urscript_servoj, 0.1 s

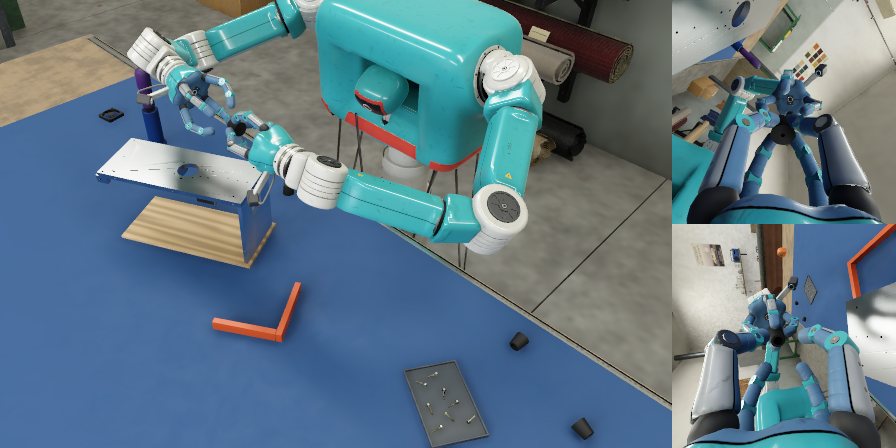R joints 63 41 -29 91 -63 61 2, 515 -43 302, 0 97 -25, -71 -17 -68, 46, tips 0 -29 123, 29 0 123, 0 30 123, -29 0 123. L joints 64 44 -43 91 -38 42 26, 515 14 301, 0 -100 0, 100 0 -1, 18, tips 0 14 123, 16 0 123, 0 -17 123, -16 0 123. Torso joints 345. Base. Camera 1054 800 910, -53 -53 -66, -71 70 1
servoj([1.1011, 0.7101, -0.4998, 1.5821, -1.0927, 1.0582, 0.0363]) # right
rq_move(162) # right
set_thumb([0.000, -0.029, 0.123]) # right
set_index([0.029, 0.000, 0.123]) # right
set_middle([0.000, 0.030, 0.123]) # right
set_ring([-0.029, 0.000, 0.123]) # right
servoj([1.1215, 0.7617, -0.7472, 1.5850, -0.6593, 0.7265, 0.4575]) # left
rq_move(218) # left
set_thumb([0.000, 0.014, 0.123]) # left
set_index([0.016, 0.000, 0.123]) # left
set_middle([0.000, -0.017, 0.123]) # left
set_ring([-0.016, 0.000, 0.123]) # left
set_torso([0.345])
set_base([0.000, 0.000, 0.0000])

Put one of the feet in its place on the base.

servoj([1.1119, 0.6964, -0.5121, 1.5813, -1.1046, 1.0443, 0.0471]) # right
set_index([0.029, 0.000, 0.124]) # right
set_middle([0.000, 0.029, 0.124]) # right
set_ring([-0.029, 0.000, 0.124]) # right
rq_move(248) # left
set_thumb([0.000, 0.000, 0.115]) # left
set_index([-0.004, -0.002, 0.112]) # left
set_middle([0.000, 0.005, 0.109]) # left
set_ring([0.004, -0.002, 0.112]) # left
set_base([0.000, 0.000, -0.0001])
